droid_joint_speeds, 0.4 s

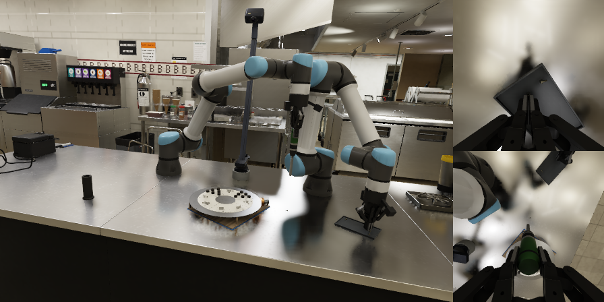R joints 57 35 44 79 90 -45, 344 264 351, 1 0 -100, 98 21 1, 30. L joints -43 6 137 142 90 161, 423 575 28, -3 -1 -100, 40 -91 0, 2. Camera 1476 231 532, -95 -21 -25, -23 97 5

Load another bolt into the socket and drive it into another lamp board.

[0.00, 0.00, 0.00, 0.00, 0.00, 0.00, 1.00, -0.01, -0.25, -0.09, -0.41, -0.06, -0.17, 1.00]
